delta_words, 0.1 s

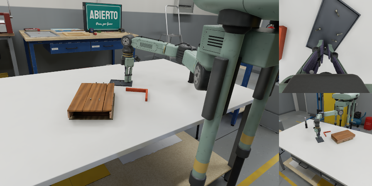R -57 429 1201, 0 100 0, -44 0 90, 11. Base. Camera 460, 2 40 92, 100 -5 0

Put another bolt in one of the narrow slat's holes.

R down 4 cw 1 B500500500
